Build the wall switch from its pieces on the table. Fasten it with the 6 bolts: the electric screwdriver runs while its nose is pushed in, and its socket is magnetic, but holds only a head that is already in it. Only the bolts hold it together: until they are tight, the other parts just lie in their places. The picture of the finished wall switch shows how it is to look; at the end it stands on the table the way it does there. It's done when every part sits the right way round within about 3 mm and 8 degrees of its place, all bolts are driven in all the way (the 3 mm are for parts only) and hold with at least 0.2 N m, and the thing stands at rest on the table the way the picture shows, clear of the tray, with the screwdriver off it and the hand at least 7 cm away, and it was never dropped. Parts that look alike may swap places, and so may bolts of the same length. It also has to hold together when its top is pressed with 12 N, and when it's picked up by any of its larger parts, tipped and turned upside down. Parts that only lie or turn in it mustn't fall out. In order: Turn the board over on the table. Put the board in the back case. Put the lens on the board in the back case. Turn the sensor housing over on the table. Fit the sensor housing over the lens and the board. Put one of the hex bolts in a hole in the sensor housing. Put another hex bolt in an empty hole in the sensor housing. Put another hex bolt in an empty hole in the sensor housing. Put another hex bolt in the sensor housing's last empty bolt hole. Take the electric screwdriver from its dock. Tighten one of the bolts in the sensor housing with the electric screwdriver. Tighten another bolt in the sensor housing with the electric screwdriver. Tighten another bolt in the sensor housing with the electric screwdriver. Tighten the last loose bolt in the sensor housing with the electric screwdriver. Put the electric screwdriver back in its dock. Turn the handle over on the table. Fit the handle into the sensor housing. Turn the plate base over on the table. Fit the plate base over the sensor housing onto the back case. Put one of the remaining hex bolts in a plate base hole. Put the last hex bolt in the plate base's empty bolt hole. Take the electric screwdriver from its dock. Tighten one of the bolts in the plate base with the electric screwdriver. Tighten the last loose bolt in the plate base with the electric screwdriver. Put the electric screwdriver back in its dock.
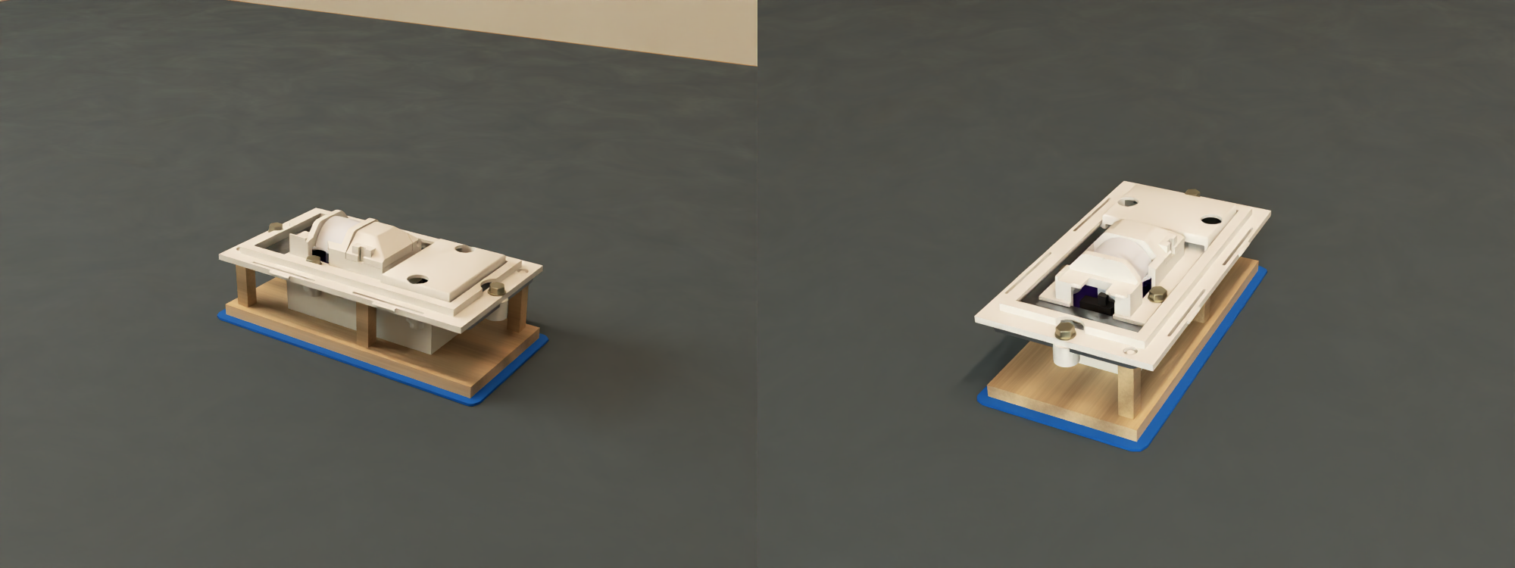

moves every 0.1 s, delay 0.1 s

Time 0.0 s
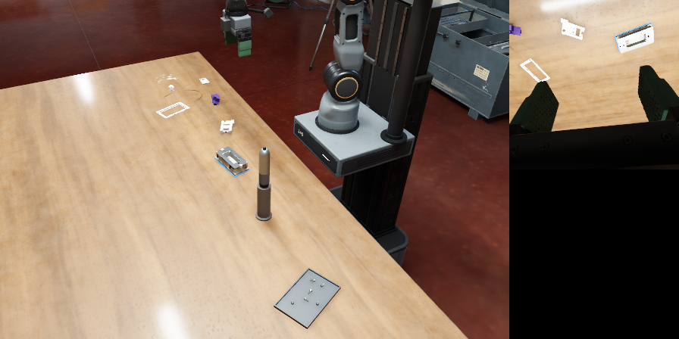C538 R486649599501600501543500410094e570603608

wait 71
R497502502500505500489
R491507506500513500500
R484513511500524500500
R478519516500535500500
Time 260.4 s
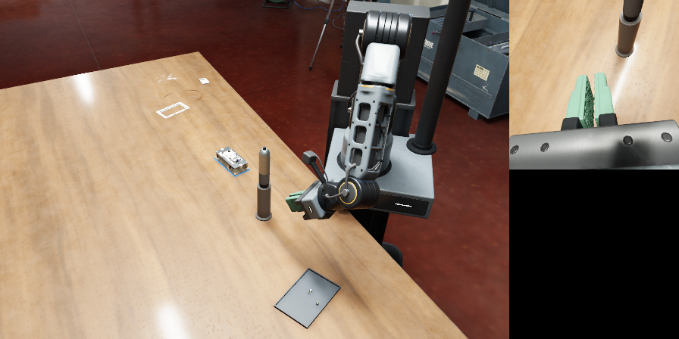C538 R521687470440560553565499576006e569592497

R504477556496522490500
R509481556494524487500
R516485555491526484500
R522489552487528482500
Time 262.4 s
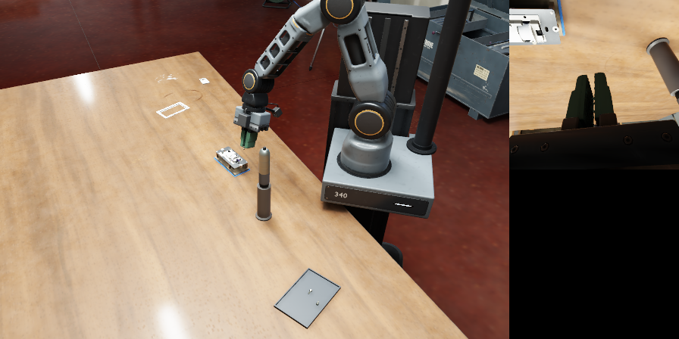C538 R492705546481594472573495432006e549593540

R496537541504513501500
R499535532503510500500
R499529517503506500500
R499521505
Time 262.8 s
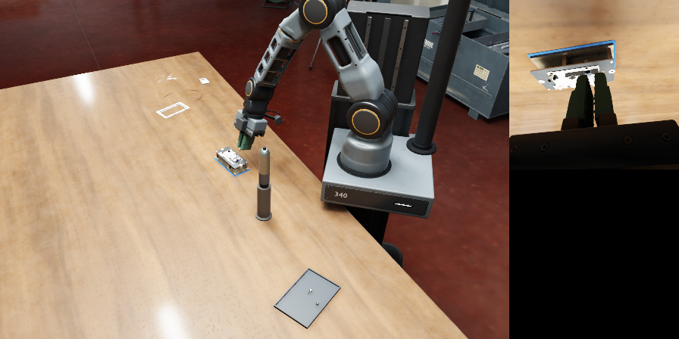C538 R491720562474595480559499420006e540601550

R499512499
hold
hold
hold
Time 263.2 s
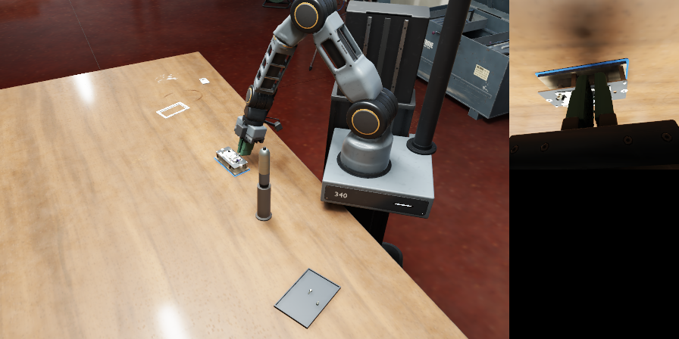C538 R490724562474595482559500419006e538602551

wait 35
R499500499
R498501498
R499502498
R500502499
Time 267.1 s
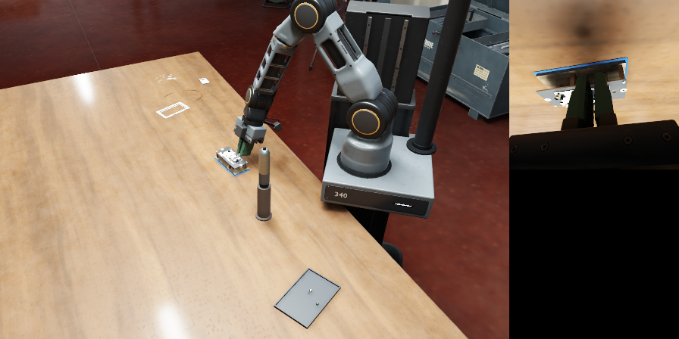C538 R490724562474595482559500419006e537603551

R500502499
R500502500
R500502500
R500502500
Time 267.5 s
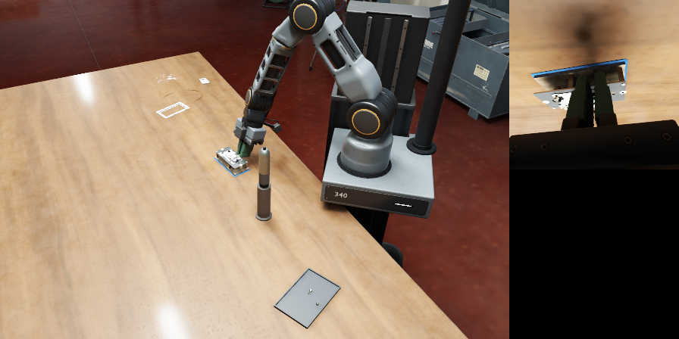C538 R490725561474595482559500419006e537603551

R500500500
hold
hold
hold
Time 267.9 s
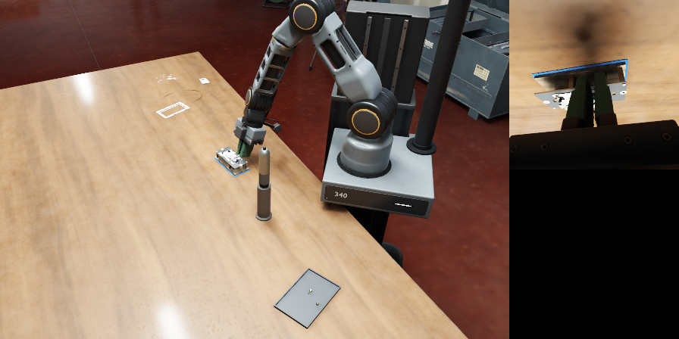C538 R490725562474595482559500419006e537603551

hold
hold
hold
hold
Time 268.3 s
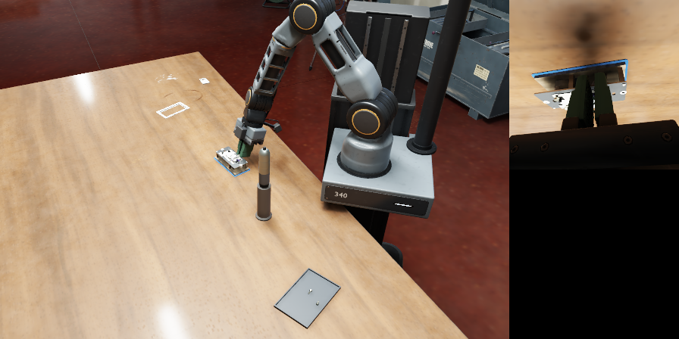C538 R490725562474595482559500419006e537603551

hold
R499501500
hold
R500502499
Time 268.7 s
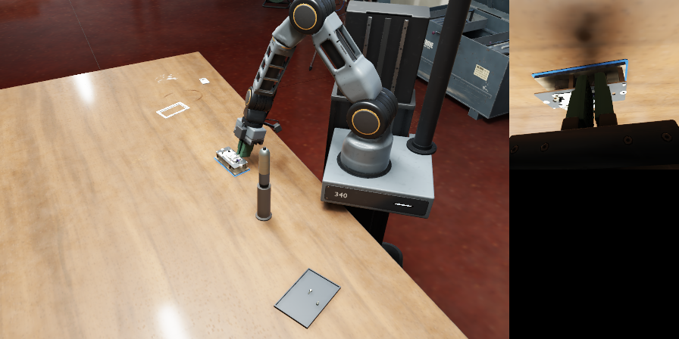C538 R490725562474595482559500419006e537603551

R501502499
R501501500
hold
R501501501
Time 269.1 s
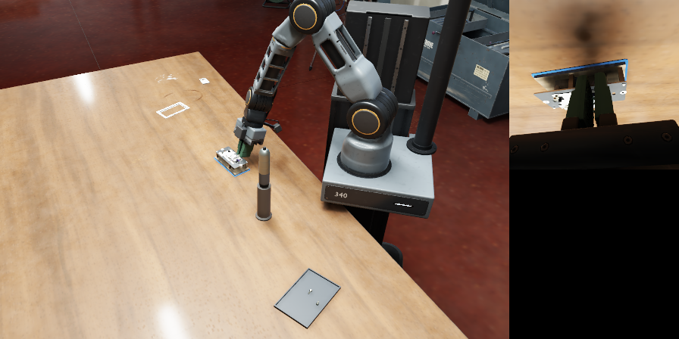C538 R490725561474595481559500419006e537603551

R500502501
hold
R499500500
R499500500
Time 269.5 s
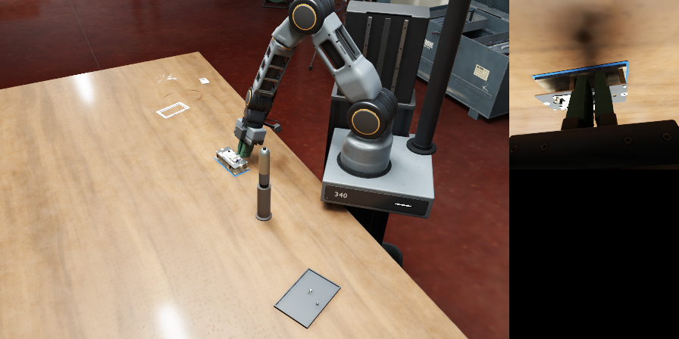C538 R490726562474595482559500419006e536603551

hold
R499501499
R500501499
R500502499
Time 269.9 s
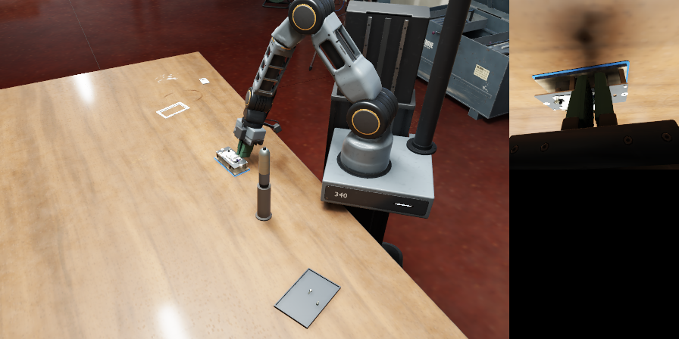C538 R490726562474595482559500419006e536604551

hold
hold
R500500500
hold
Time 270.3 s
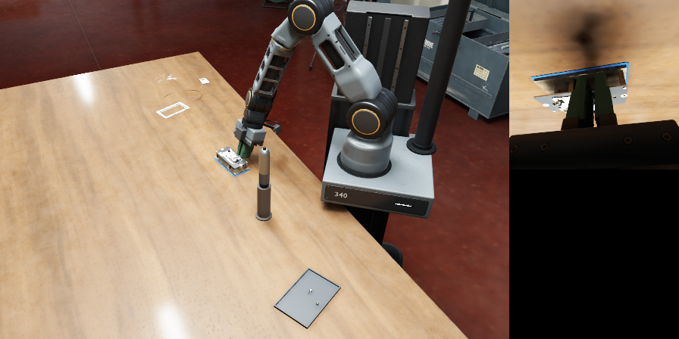C538 R490726562474595482559500419006e536604552

hold
hold
hold
hold
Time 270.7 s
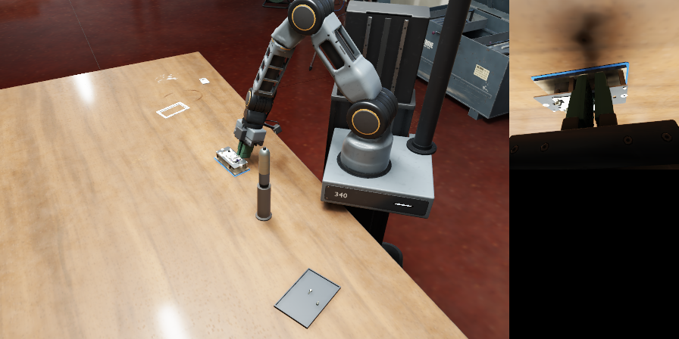C538 R490726562474595482559500419006e536604552

R500501499
R500502500
R501502500
hold
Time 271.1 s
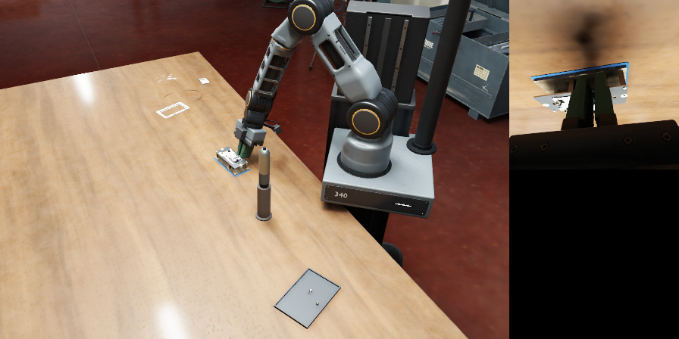C538 R490726562474595482559501419006e536604552

hold
R500501500
hold
R499501500
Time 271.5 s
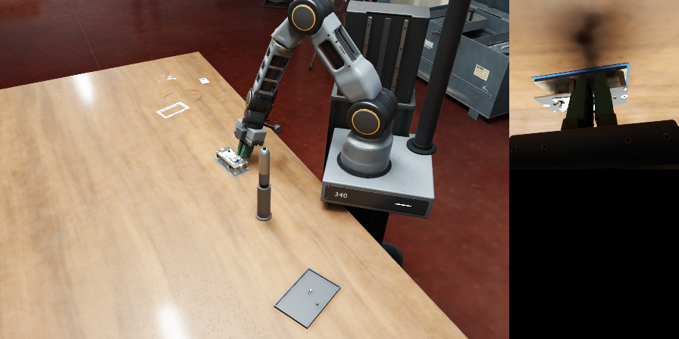C538 R490726562474595482559501419006e536604552

hold
R499502499
hold
R500501499
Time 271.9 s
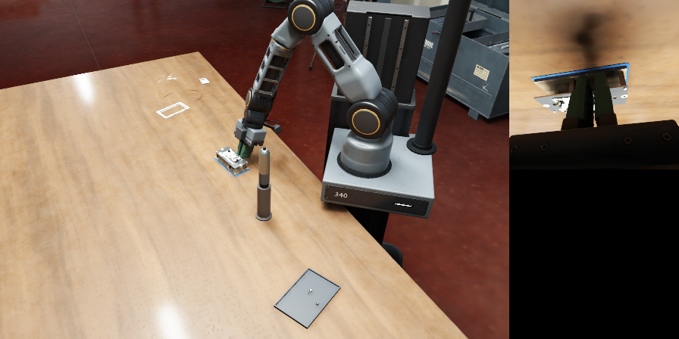C538 R490726562474595481559500419006e536604552

R500501500
hold
hold
hold
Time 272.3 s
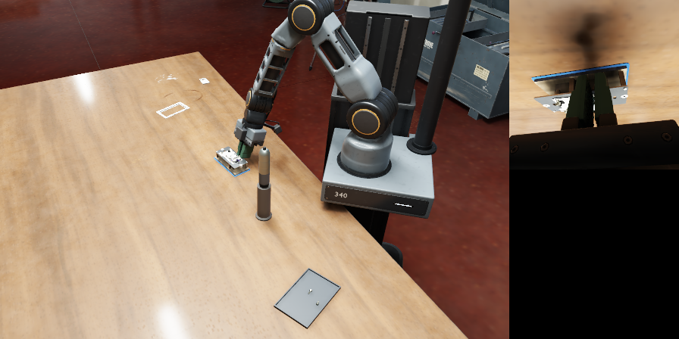C538 R490726562474595481559500419006e536604552

hold
hold
hold
R500501500500500500514
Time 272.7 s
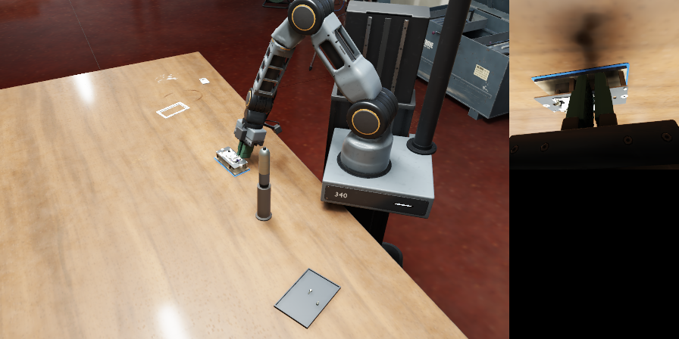C538 R490726562474595481559500419006e536604552

R500500500500500500506
hold
hold
hold
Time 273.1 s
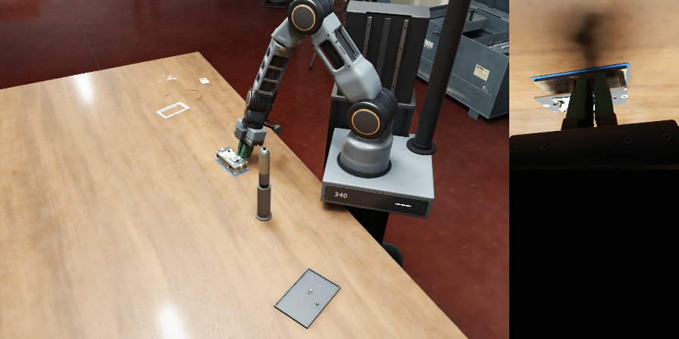C538 R490726562474595481559500419010e536604552

hold
hold
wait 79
R500498500
R500490500
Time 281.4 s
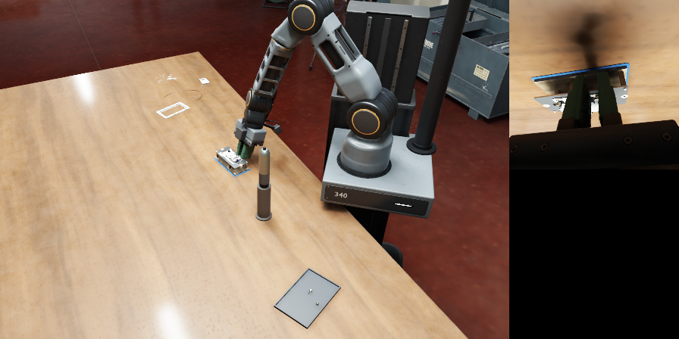C538 R490726562474595481559500419012e536604552

R499480499
R495467494498499500500
R490459487497498500540
R485457478495497500540
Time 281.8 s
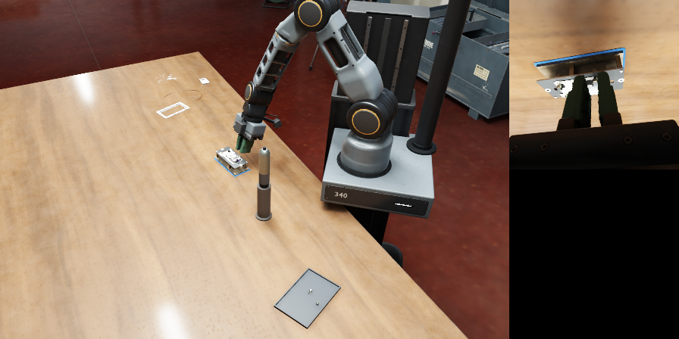C538 R489716560474594480560499420012e543597546

R483458470493496499540
R486460466492495498540
R489460463493495497539
R493459460494495495500
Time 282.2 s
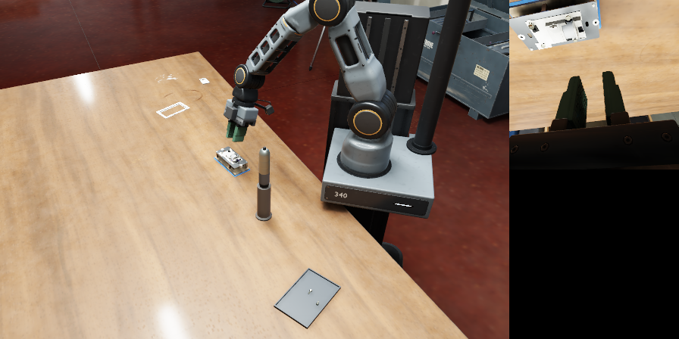C538 R483700550477593471564492423026e548593540

R497459459495496493500
R502461460496496490500
R507462460498496489500
R513464459501498488500
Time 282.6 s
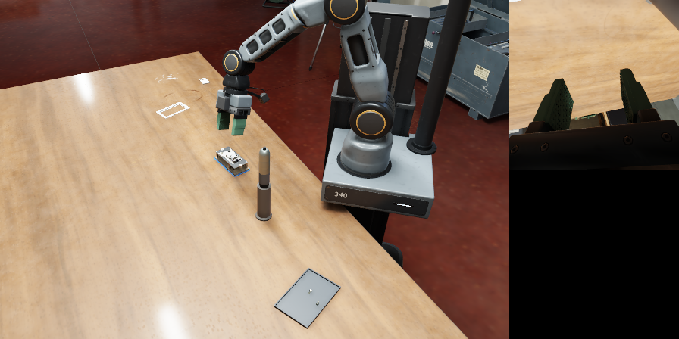C538 R482683533488593465566481428056e555590533

R519467459504499487500
R524470460507501485500
R528474460511503484500
R533479460518506485500
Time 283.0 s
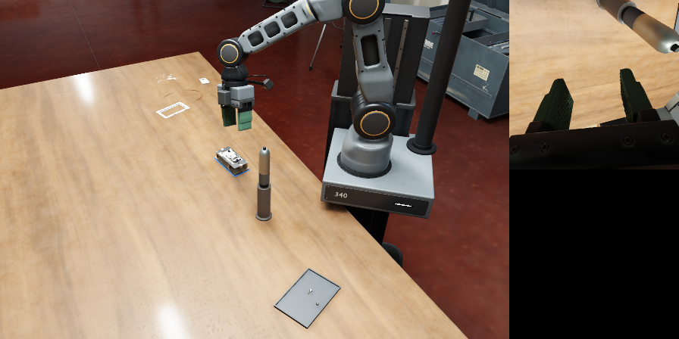C538 R489669516506595470563473427056e563587527

R536486462524509486500
R533498467525511490500
R527509473524510495500
R517516484516506498500
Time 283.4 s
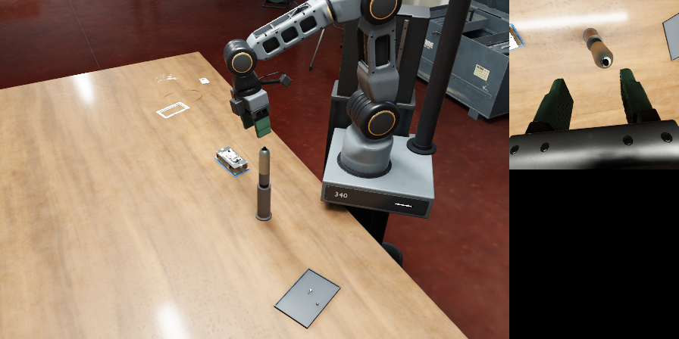C538 R504663500523597504547492412056e568586522

R507517495
R501512500
R500505500
R500500499500500500500
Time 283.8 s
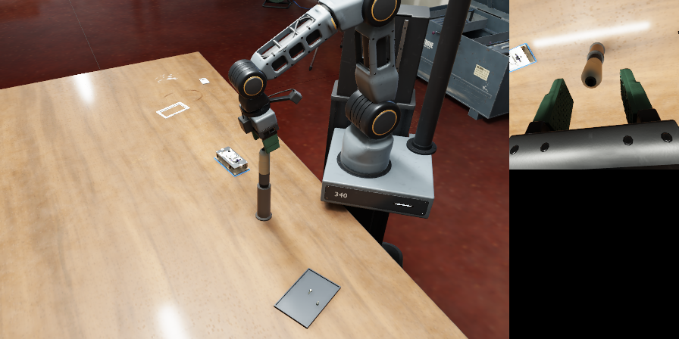C538 R507669497524596512544501410056e567587521

R500500500
hold
hold
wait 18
R500506501
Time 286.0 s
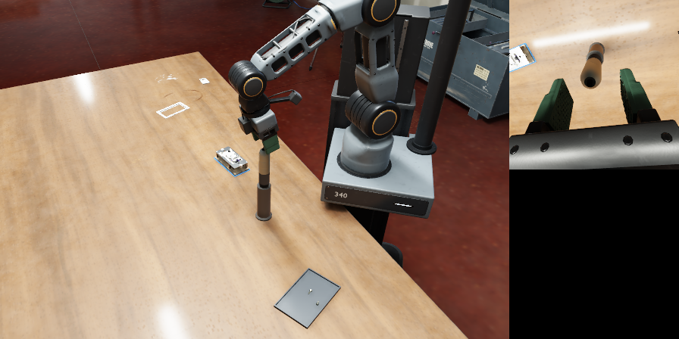C538 R507669497524596512544501410056e567587521

R499518502
R499528503499500500500
R499532503
R499529502
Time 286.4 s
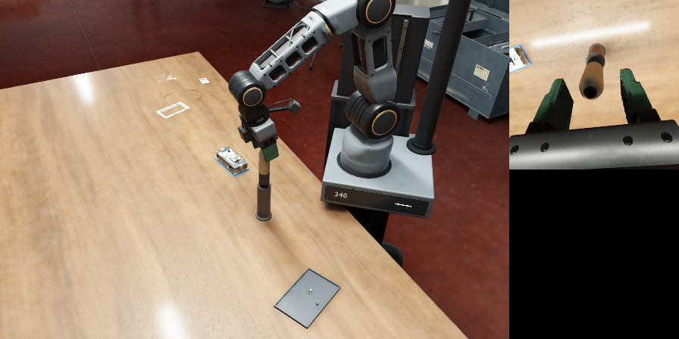C538 R507679498524596511544500410056e562588519

R500524500
R500517500
R500508501
R500503501
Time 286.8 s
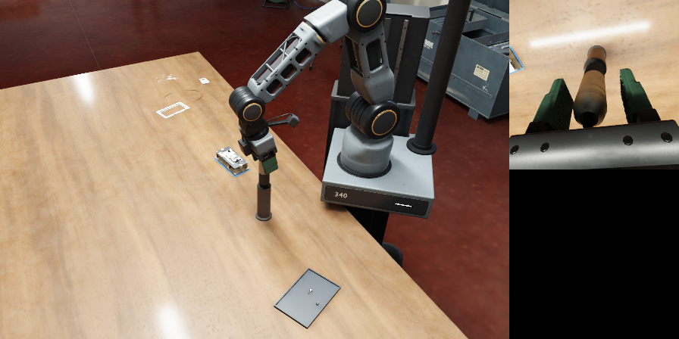C538 R507687498524596511544500410056e559589518

hold
R500501500
R500500500500500500460
R500500500500500500460
R500500500500500501460
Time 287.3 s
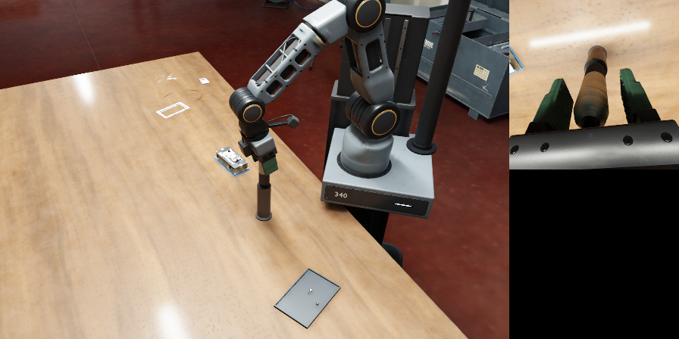C538 R507687498524596511544500410056e558589518

hold
R500500500500500500460
R500500499500500500462
hold
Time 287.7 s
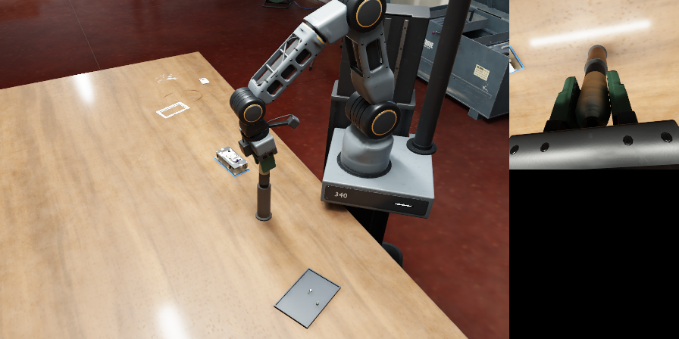C538 R507687499523597512544500410030e558589518

R501500499
hold
hold
hold
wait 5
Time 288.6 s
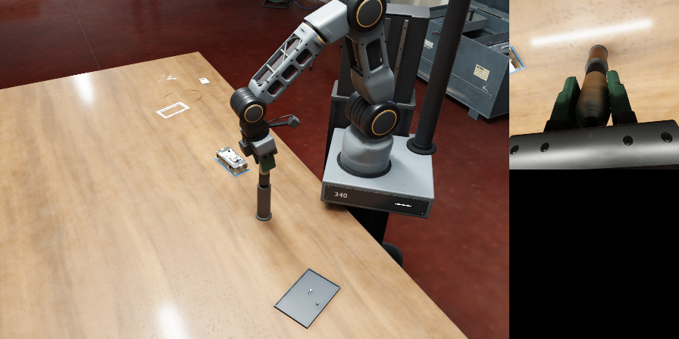C538 R507687499523597512544501410030e559589518

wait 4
R500494499
R500483500
R500470501
R499459502
R499454501
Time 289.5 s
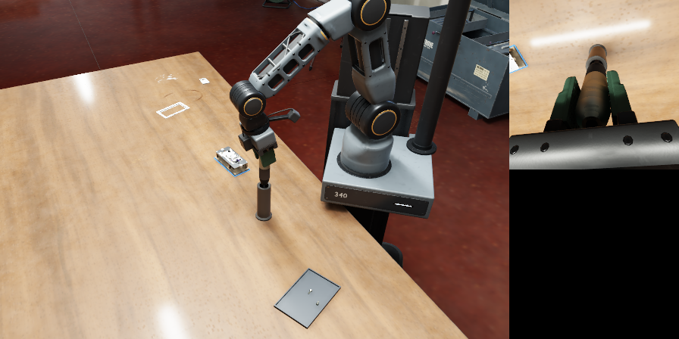C538 R507679499523597511544500410030e564587520

R499453500
R499453501
R498453503
R490465515500499500500
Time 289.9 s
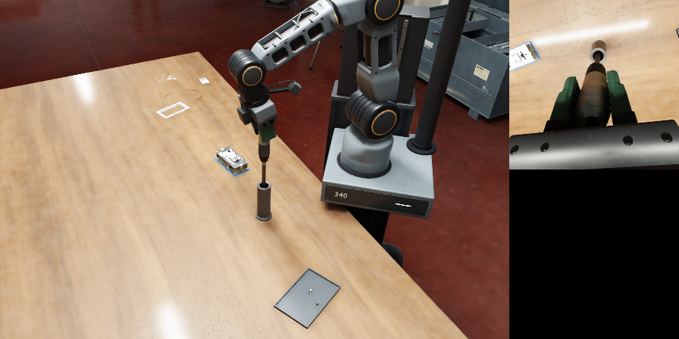C538 R506661499523597511544500410030e570586522

R478485531500498500500
R471503544500497501500
R471510549500496501500
R475512551500496501500
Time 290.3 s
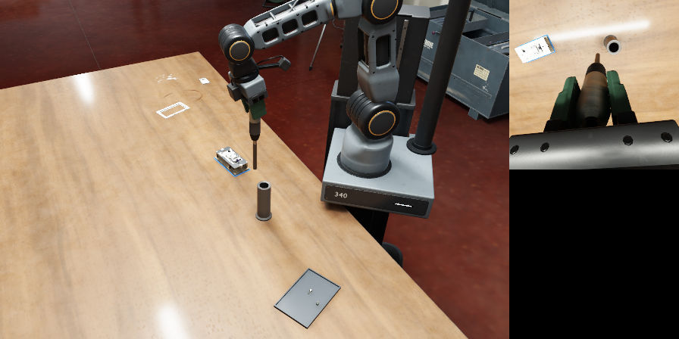C538 R499653510523597511546500411030e568586524

R478513553501496501500
R481514556501495501500
R487514557501495500500
R491515558501495500500
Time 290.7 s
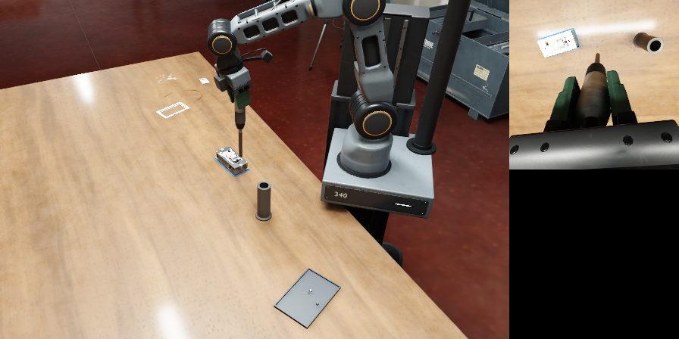C538 R490658533521597513551500414030e561588526

R496515557501495500500
R500520549501496499500
R501527534501497499500
R501530519
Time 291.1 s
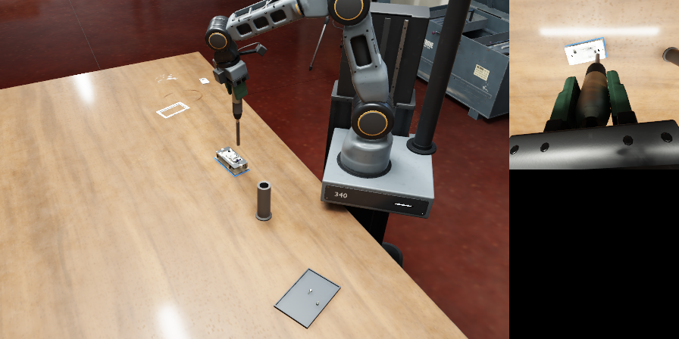C538 R488665556521597514557500418030e555589532

R501525507501499500500
R501515502
R500507499
hold
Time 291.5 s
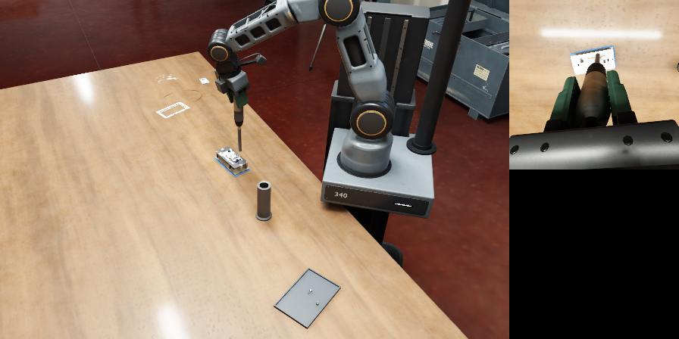C538 R488676561522596516558500419030e551591534

hold
hold
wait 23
R499501499
R499503498
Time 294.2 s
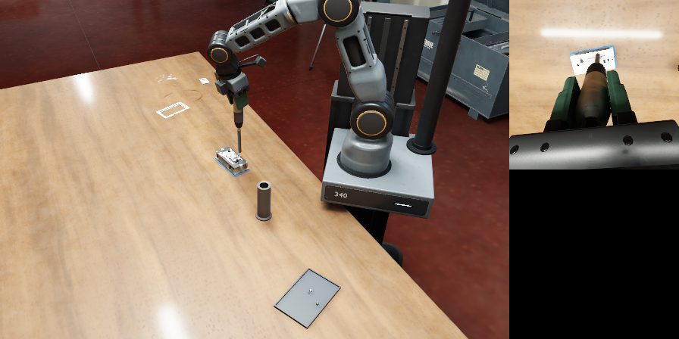C538 R488676561522596516558500419030e551591534

R499504497
R500504498
R500503499
R500503500
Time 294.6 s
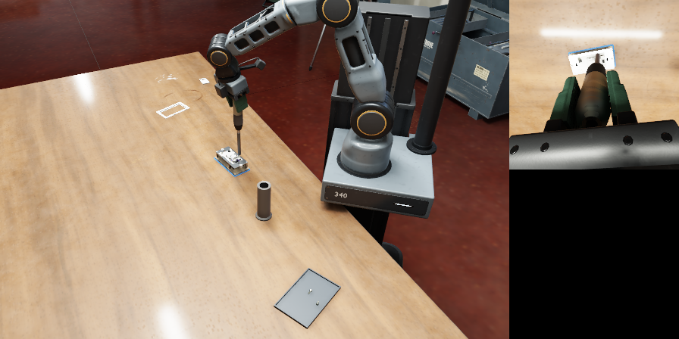C538 R487678560522596516558500419030e550592534

R500502500
R500502500
R500501500
R500501500
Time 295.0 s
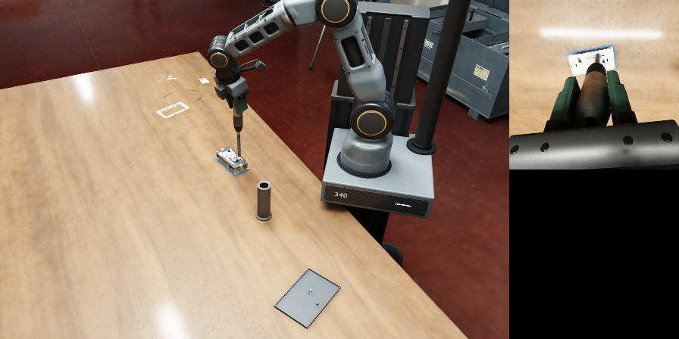C538 R487679560522596516558500419030e549592534

R500501500
R500502500
hold
R500499500
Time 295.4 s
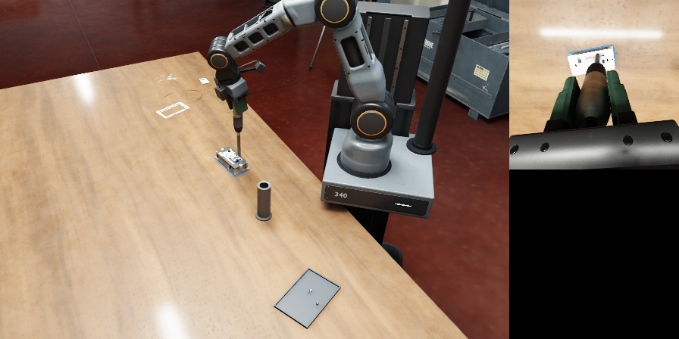C538 R487680560522596515558500419030e549592534

hold
hold
hold
hold
hold
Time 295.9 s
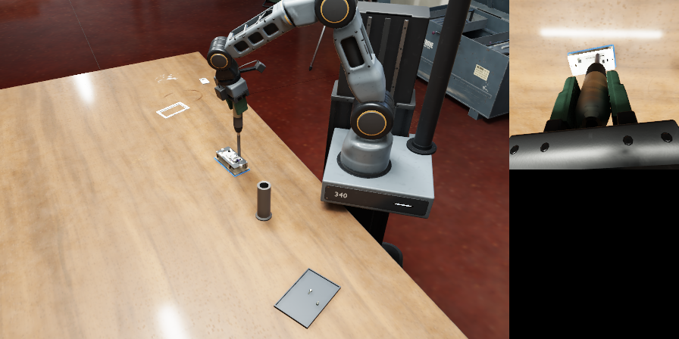C538 R487680560522596515558500419030e549592534

hold
hold
R500500499
R499500499
R500500498
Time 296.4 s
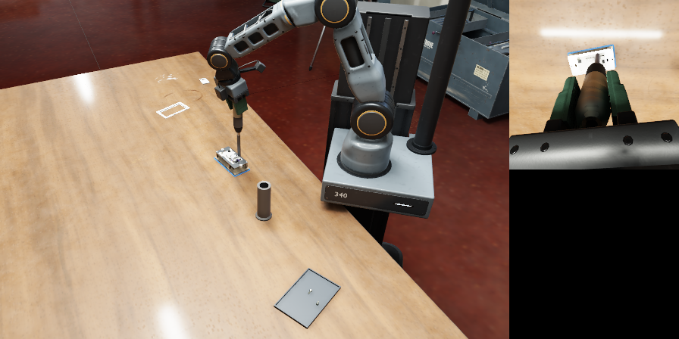C538 R487680560522596516558500419030e549592534

R501500498
R502500498
R503500500
R502500502
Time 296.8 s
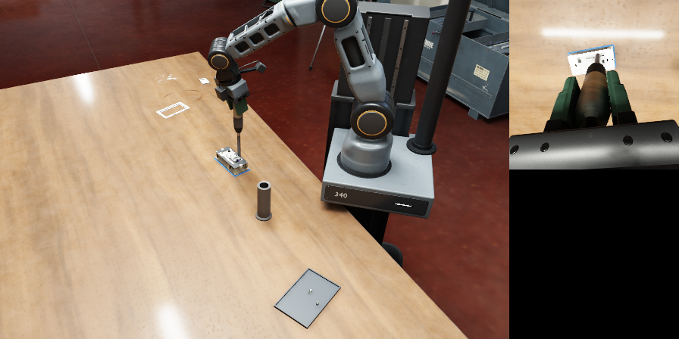C538 R488680559521596517558501419030e549592534

R501500503
R500500503
R499500502
R498500501
